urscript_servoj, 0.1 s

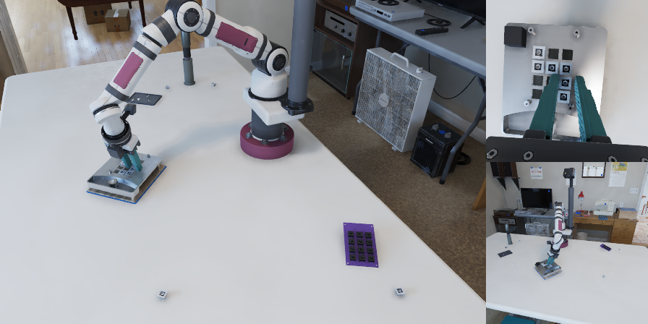R joints -13 52 83 -40 72 -42, 420 24 50, -17 -34 -92, -75 66 -11, 21. Camera 478 984 721, -30 -75 -59, -93 38 0
servoj([-0.2289, 0.9025, 1.4558, -0.6935, 1.2498, -0.7322])
rq_move(188)

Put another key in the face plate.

servoj([-0.2191, 0.8659, 1.4662, -0.6979, 1.2713, -0.7616])
